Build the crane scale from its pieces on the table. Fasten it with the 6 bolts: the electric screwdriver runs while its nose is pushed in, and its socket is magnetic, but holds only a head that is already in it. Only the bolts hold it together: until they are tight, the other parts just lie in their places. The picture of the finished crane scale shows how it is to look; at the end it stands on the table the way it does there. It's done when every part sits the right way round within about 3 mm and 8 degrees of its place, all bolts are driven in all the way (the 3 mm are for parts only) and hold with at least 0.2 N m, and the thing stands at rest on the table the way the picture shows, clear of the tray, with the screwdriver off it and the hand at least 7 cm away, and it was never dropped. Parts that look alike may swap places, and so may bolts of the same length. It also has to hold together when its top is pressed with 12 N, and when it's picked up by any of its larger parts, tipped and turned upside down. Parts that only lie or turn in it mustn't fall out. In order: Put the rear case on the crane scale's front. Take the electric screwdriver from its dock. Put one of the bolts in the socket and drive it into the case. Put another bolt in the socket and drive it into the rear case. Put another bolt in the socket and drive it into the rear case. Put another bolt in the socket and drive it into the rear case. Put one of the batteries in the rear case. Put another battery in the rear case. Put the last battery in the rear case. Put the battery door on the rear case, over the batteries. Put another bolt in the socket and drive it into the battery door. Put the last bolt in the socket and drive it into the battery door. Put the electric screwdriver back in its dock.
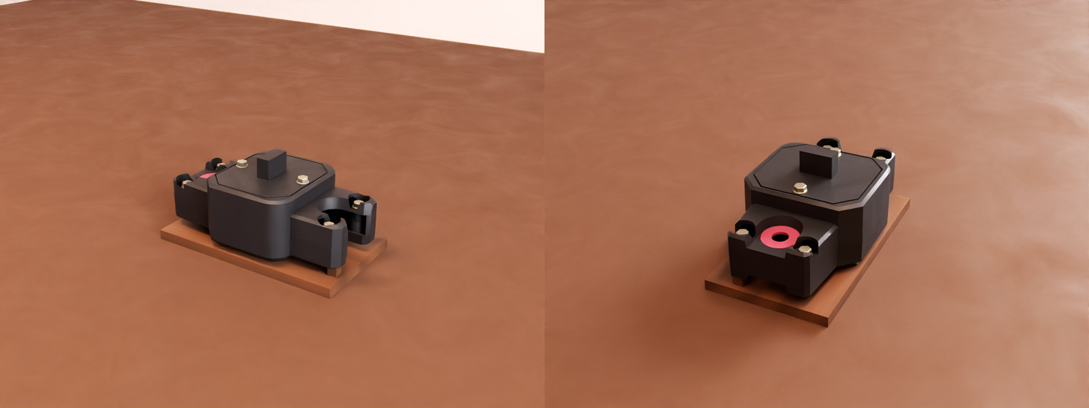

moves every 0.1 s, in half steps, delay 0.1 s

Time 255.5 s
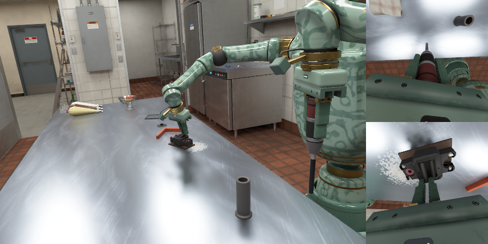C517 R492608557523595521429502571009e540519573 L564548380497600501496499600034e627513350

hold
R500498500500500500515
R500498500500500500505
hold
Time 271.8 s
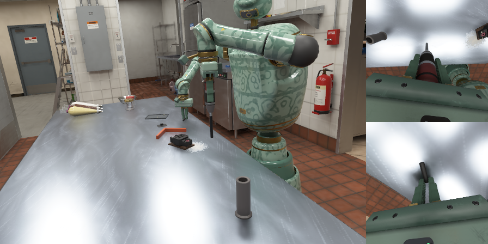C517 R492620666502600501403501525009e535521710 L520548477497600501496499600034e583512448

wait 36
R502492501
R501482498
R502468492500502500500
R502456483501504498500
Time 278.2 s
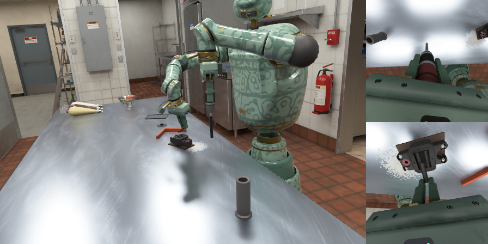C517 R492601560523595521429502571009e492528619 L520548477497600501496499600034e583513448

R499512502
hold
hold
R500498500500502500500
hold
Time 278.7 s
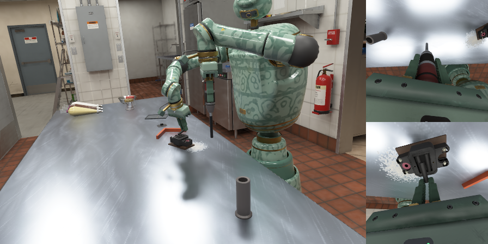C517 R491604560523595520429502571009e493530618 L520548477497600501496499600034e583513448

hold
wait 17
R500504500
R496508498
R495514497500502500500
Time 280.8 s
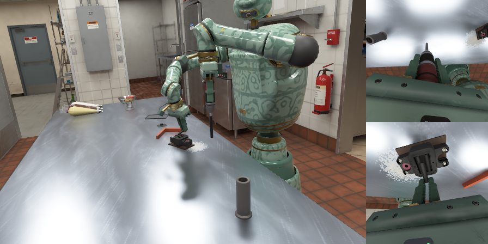C517 R491604560523595520430502571009e493530618 L520548477497600501496499600034e583513448

R496516496
R497516496
R496514498
R496510498
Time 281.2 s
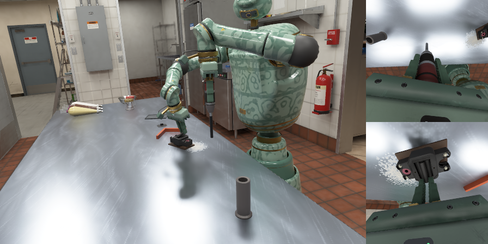C517 R490607559523595520431502572009e494532616 L520548477497600501496499600034e583513448

R499506497
hold
R500500500500500500515
R500498500500500500505
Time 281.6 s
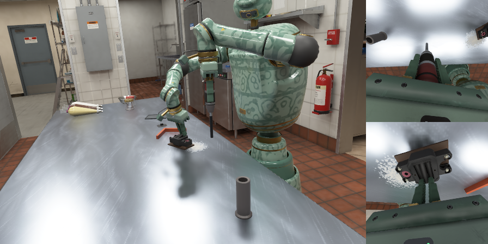C517 R490609558523595520430502572009e494533615 L520548477497600501496499600034e583513448

hold
hold
hold
R501500503
hold
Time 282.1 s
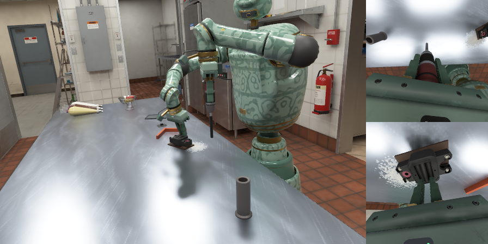C517 R490609558523595520430502572014e494533615 L520548477497600501496499600034e583513448

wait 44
R502498501
R504498502
R506496505
R509496509
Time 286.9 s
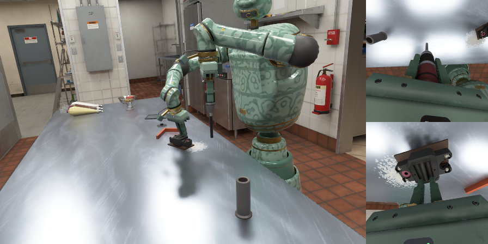C517 R490609559523595520430502572014e494533616 L520548477497600501496499600034e583513448

R511496510
R509498509
hold
hold
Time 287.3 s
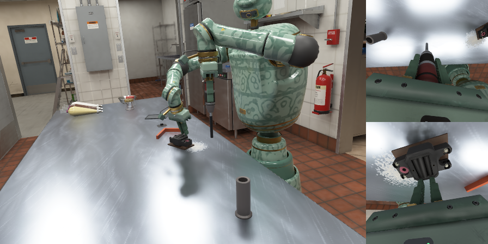C517 R492609560523595520431502572014e493533618 L520548477497600501496499600034e583513448

R502498501
R502498501500500500486
hold
hold
hold
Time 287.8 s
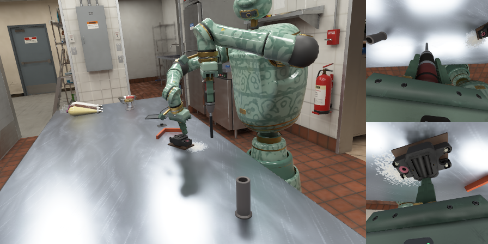C517 R492608560523595520431502572000e493532618 L520548477497600501496499600034e583513448

hold
R500498500
R499498497
hold
R499500497
R498500499
R498500499
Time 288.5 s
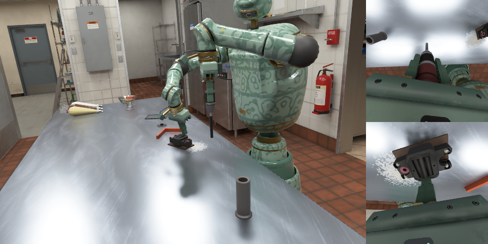C517 R491608560523595520431502572000e494532617 L520548477497600501496499600034e583513448

R498498499
R498498499
hold
hold
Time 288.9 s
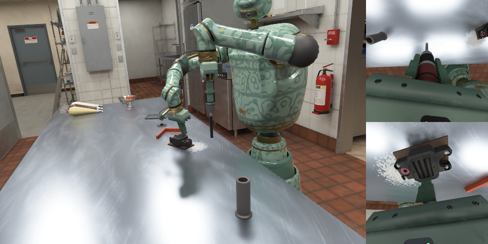C517 R491608559523595520430502572000e494532617 L520548477497600501496499600034e583513448

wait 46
R502492501
R501484503
R497474510500502500500
R492470521499504502500
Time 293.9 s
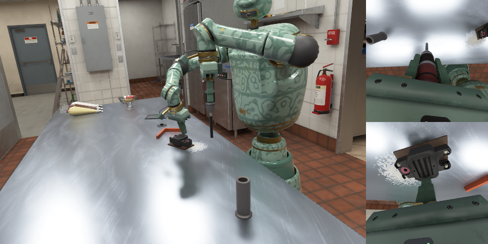C517 R491607559523595520430502572000e493531617 L520548477497600501496499600034e583513448

R484472541498506504500
R473480563499510506514
R465490583498514508507
R461496592496514509495
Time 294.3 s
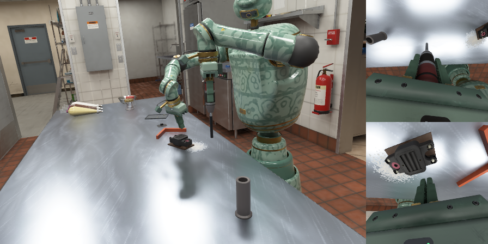C517 R487602567521596518434501575014e491528627 L520548477497600501496499600034e583513448

R458498598496514509500
R457500599496516509506
R459500600496516509500
R457500599496516509506
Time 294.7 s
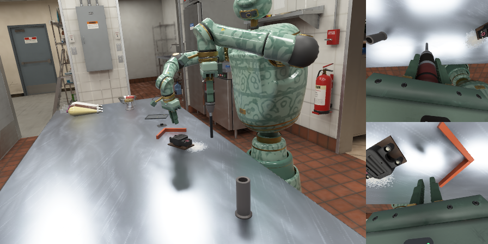C517 R478601587516598513443499582014e490526648 L520548477497600501496499600034e583513448

R458500598497516510500
R460500598496516507505
R460500598496516509500
R459502600496516509504
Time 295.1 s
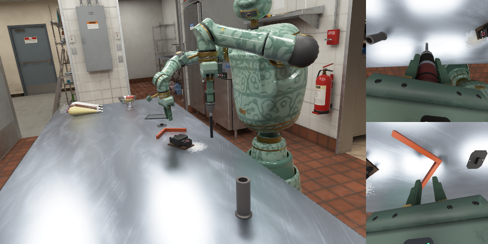C517 R469601608511599508453499588025e495524667 L520548477497600501496499600034e583513448

R459502600494516508500
R459504600494516508500
R461510592496514507500
R464518581496512507500
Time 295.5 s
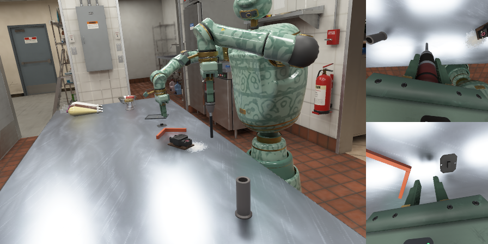C517 R461602629506600502463500593029e503524682 L520548477497600501496499600034e583513448

R475528559496510504500
R484534541496506503500
R492530521499504502500
R496522507
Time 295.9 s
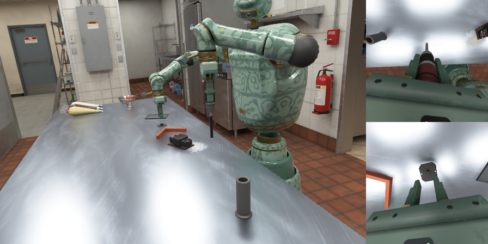C517 R455607643503600499470502595029e507526688 L520548477497600501496499600034e583513448

R500512500
hold
hold
hold
hold
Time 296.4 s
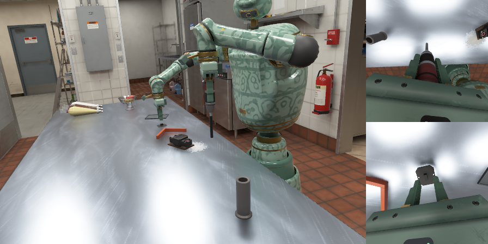C517 R454610643503600499471502596029e507528687 L520548477497600501496499600034e583513448

hold
R502500501
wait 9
R500498500500500500503
R501502498
R503506499500500500492
R504514500
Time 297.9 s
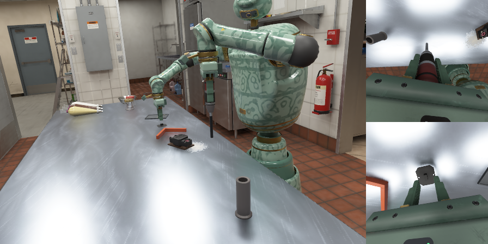C517 R454611643503600499471502596032e507528687 L520548477497600501496499600034e583513448

R504522500499500502496
R505526498
R505526498
R503524499
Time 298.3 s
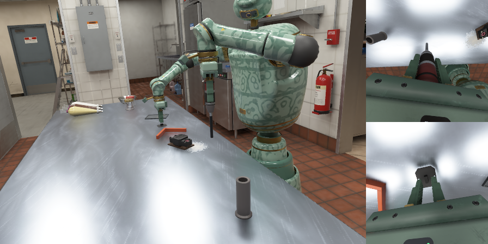C517 R455615643502600499471502596021e507530687 L520548477497600501496499600034e583513448

R500518500
R500512500
hold
R502502501
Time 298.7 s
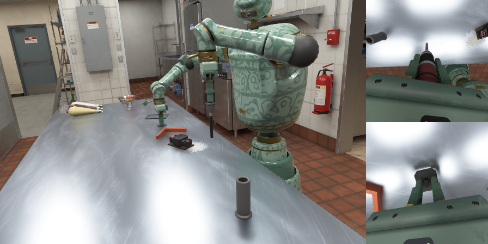C517 R455619643502600499471502596021e507532686 L520548477497600501496499600034e583513448

R502500501500502500479
hold
hold
hold
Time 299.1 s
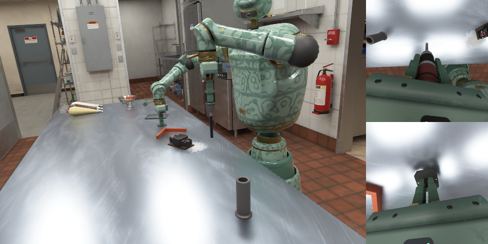C517 R455620643502600499472502596007e507532686 L520548477497600501496499600034e583513448

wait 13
R500494500
R501486498
R503472495500498500500
R505458489
R509446478500496500500
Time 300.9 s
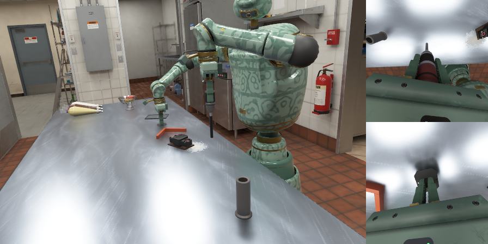C517 R455617642502600499471502596007e507531686 L520548477497600501496499600034e583513448

R514436462500494500500
R520436445500490500500
R525442432501488498500
R528456422501486498500
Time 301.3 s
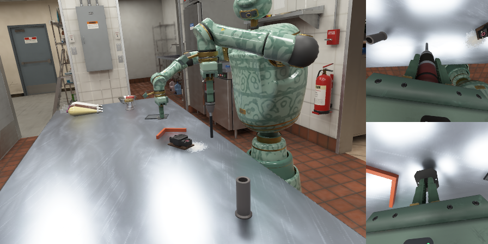C517 R458605635501600499467502594007e506526686 L520548477497600501496499600034e583513448

R530470412500484500500
R533484407500484500500
R534494401500484500500e464498437
R534498401498484499500
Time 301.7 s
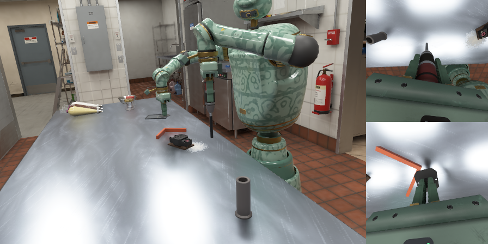C517 R464598617502600500457501590007e500524678 L520548477497600501496499600034e583513448

R534498401498484499500
R535500403500484500500
R536500402500484500500
R536500402500482500500
